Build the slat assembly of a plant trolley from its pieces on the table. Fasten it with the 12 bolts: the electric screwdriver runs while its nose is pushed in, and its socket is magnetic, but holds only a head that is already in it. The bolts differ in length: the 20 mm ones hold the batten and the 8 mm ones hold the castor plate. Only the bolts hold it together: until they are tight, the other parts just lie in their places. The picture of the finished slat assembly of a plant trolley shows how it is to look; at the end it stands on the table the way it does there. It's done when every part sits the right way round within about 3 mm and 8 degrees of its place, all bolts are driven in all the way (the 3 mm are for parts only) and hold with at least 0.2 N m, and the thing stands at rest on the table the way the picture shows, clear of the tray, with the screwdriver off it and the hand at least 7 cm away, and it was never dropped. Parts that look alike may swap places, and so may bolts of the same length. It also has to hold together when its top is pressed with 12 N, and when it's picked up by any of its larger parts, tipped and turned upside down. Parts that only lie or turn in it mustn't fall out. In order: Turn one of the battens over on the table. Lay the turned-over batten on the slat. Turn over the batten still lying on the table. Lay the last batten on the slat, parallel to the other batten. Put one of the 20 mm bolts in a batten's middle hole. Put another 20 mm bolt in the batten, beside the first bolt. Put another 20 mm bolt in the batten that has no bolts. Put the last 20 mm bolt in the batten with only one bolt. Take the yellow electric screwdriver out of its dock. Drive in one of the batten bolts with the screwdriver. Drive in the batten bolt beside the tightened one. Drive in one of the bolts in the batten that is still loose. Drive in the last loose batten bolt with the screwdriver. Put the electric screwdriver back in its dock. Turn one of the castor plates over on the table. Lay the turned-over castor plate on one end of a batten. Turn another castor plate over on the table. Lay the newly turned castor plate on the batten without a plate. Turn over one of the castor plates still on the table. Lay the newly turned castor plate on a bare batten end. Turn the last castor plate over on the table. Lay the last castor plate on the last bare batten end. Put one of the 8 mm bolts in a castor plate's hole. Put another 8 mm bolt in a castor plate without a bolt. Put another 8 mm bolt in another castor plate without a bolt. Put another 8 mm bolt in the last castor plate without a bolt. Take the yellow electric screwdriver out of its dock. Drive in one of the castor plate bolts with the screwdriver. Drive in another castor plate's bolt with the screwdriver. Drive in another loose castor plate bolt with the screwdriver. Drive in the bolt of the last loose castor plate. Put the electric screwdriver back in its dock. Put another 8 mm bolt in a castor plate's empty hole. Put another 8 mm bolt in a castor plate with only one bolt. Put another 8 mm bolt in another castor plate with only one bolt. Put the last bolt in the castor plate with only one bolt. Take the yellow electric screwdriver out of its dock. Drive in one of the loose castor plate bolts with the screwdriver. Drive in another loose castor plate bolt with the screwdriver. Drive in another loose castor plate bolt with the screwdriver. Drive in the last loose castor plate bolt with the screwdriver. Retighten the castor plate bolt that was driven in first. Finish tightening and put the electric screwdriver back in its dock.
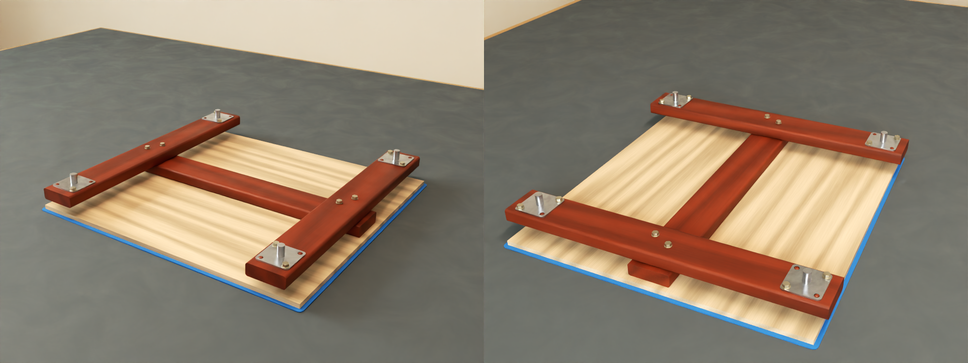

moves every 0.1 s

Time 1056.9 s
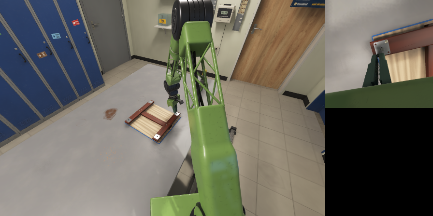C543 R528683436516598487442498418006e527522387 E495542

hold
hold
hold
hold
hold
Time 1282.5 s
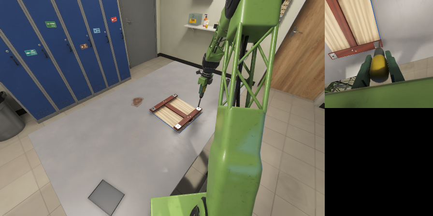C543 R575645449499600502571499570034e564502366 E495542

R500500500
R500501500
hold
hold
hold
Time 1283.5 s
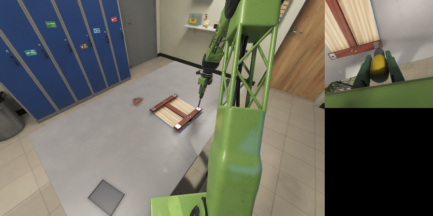C543 R575645449499600503571499570034e564502367 E495542

hold
hold
hold
R500501500
R500502500
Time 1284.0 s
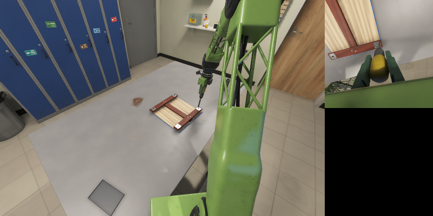C543 R575645449499600503571499570034e564502367 E495542

R500503500
R500504500
hold
hold
R500503499
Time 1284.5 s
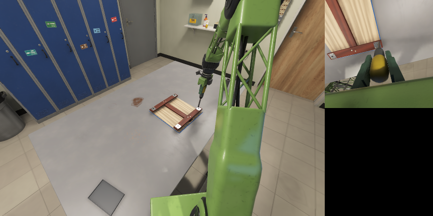C543 R575646449499600502571499571034e564503367 E495542

hold
R500503500
hold
hold
hold
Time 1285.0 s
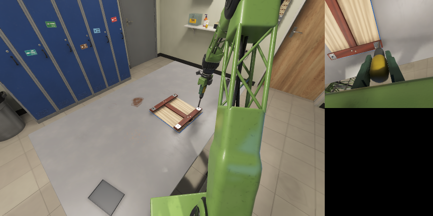C543 R575646449499600503571499570034e564503367 E495542

hold
hold
hold
hold
hold
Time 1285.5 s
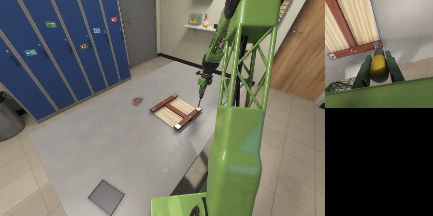C543 R575646449499600503571499570034e564503367 E495542

hold
hold
hold
hold
hold
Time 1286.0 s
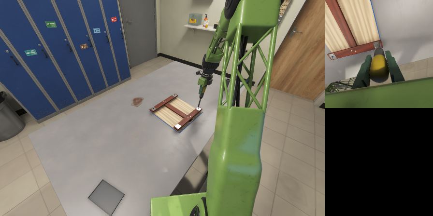C543 R575646449499600503571499570034e564503367 E495542

hold
hold
hold
hold
hold
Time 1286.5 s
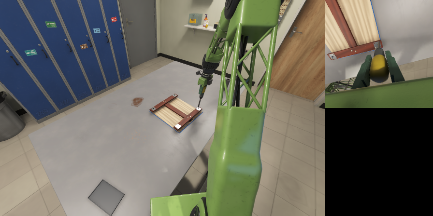C543 R575646449499600503571499570034e564503367 E495542

hold
hold
hold
hold
hold
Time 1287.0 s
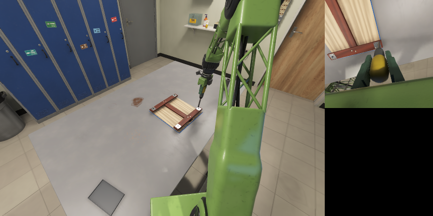C543 R575646449499600503571499570034e564503367 E495542

hold
hold
hold
hold
hold
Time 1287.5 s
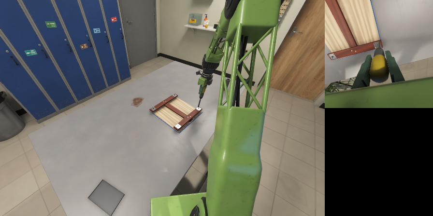C543 R575646449499600503571499570034e564503367 E495542

hold
hold
hold
hold
hold
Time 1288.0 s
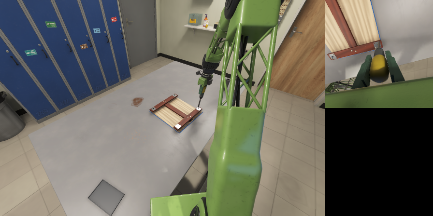C543 R575646449499600503571499570034e564503367 E495542

hold
hold
hold
hold
hold
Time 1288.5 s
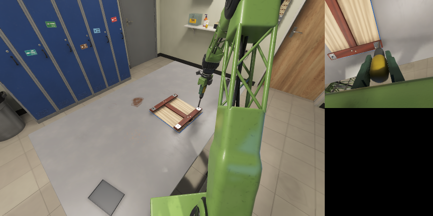C543 R575646449499600503571499570034e564503367 E495542

hold
hold
hold
hold
R500501500
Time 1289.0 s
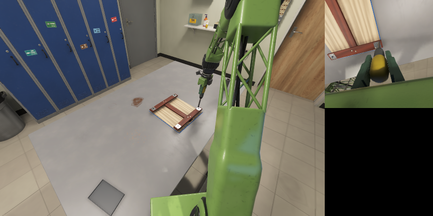C543 R575646449499600503571499570034e564503367 E495542

R500498500
R500496499
R500493499
R497486502
R492481506
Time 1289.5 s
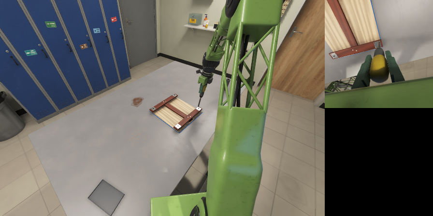C543 R574642449499600503571499570034e564501365 E495542

R481482515
R471485523
R463490529
R461493531
R461497531500500500500
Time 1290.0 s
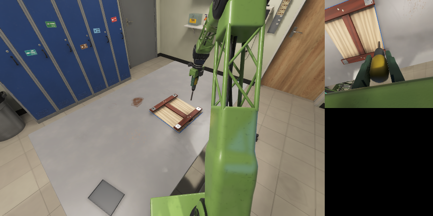C543 R558635462500600502571499570034e554504369 E495542

R462500530
R462505531
R462508531
R464511529
R468512525
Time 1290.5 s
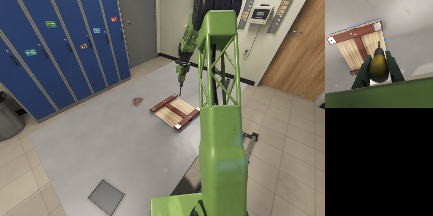C543 R539638477500600502571499570034e543514381 E495542

R477510519
R485508513
R493503506
R498500502
R500499500
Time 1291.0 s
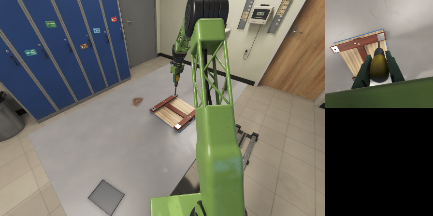C543 R529642485500600502571499570034e539519386 E495542

hold
hold
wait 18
R500499501
R500500503
R500501503
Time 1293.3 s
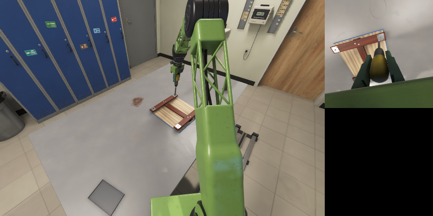C543 R529642486499600502571499570034e539520387 E495542

R500503501
R500502500
hold
hold
R500499500
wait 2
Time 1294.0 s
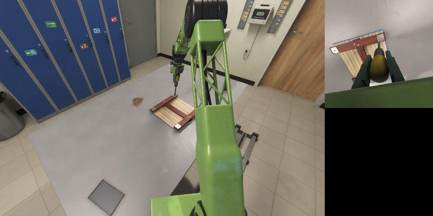C543 R529643486499600502571499570034e539520388 E495542

hold
hold
R500500500
hold
R500501500
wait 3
R500500500
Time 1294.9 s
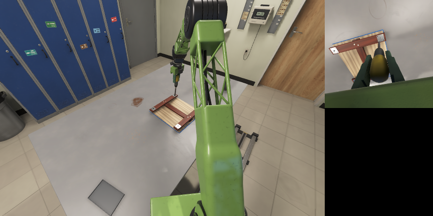C543 R529644486499600502571499570034e538521388 E495542

hold
R500500500
R500500500
hold
R500500500
R500500500
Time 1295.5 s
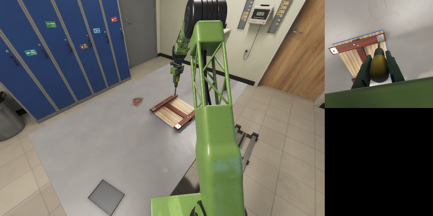C543 R529645486499600502571499570034e538521388 E495542

R500501500
hold
hold
hold
hold
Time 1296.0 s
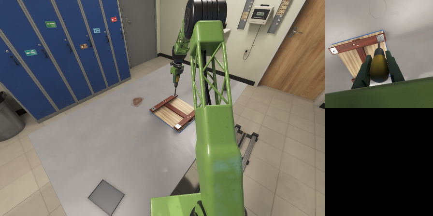C543 R529645486499600502571499570034e538521388 E495542

hold
hold
hold
R500501500
R499502500
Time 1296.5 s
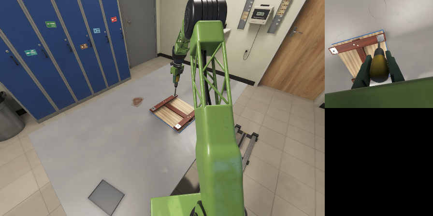C543 R529645486500600502571499570034e538521388 E495542

R499503500
R500503500
R500503500
R500503500
hold
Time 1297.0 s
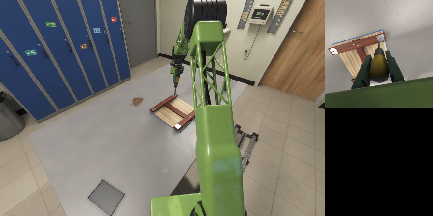C543 R529645486500600502571499570034e538521389 E495542

R500504500
hold
hold
hold
hold
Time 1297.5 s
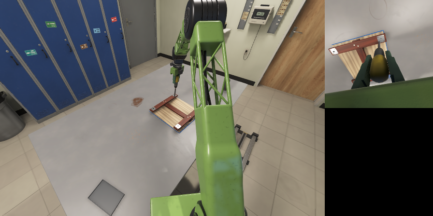C543 R529646486499600503571499570034e539521389 E495542

hold
hold
R501503500
hold
R501504500
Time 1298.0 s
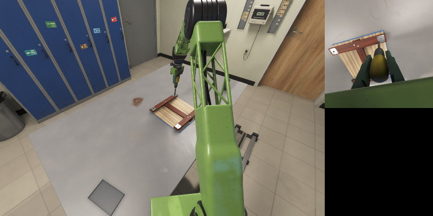C543 R529646486499600502571499570034e539522389 E495542

hold
hold
R501504499
hold
hold
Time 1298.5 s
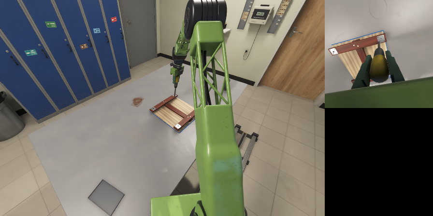C543 R529646486499600503571499570034e539522389 E495542

R501503500
hold
hold
hold
R501502500
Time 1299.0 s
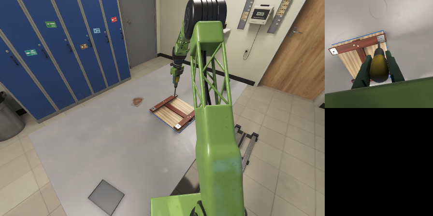C543 R529646486499600503571499570034e539522389 E495542

R501500500
R500498500
R500496500
R500492500
R501485500
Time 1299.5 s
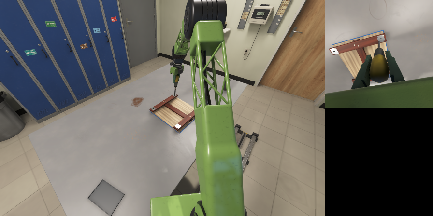C543 R529644486499600502571499570034e538521388 E495542

R501484506
R501489517
R501497521
R500505515
R500508508
